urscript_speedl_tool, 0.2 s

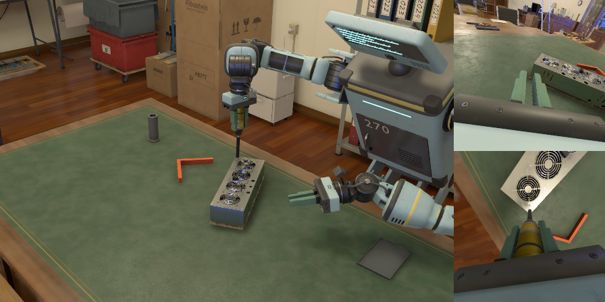R 56 725 1500, 2 100 -3, -78 -1 -63, 32. L 206 803 1174, -98 18 -7, -7 0 100, 12. Base. Camera 918, 1 48 88, 100 -2 0

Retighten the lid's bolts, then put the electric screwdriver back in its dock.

speedl(in_tool([0.001, 0.001, -0.017, 0.00, 0.00, 0.00]), a=5) # right
rq_move(254) # right
speedl(in_tool([0.000, 0.000, 0.000, 0.00, 0.00, 0.00]), a=5) # left
rq_move(227) # left
set_base([0.000, 0.000, 0.00])
